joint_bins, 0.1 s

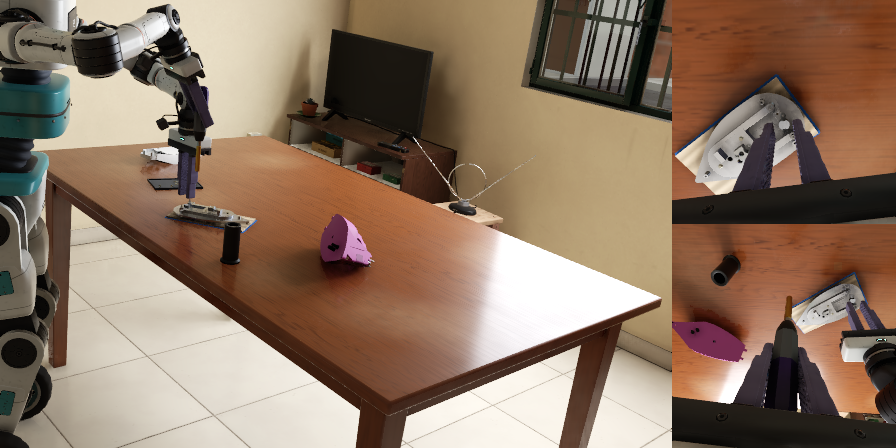R joints 96 56 -83 125 -100 79 -131, 467 -170 309, 42 18 -89, -37 93 1, 29. L joints 66 14 -85 85 -114 87 -74, 446 22 63, 0 0 -100, -59 81 0, 24. Torso joints 407. Base. Camera 335 -2084 726, 24 92 -32, 97 -21 12

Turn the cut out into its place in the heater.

128 128 128 128 128 128 128 38 126 127 127 124 126 125 128 48 128 128 128 128
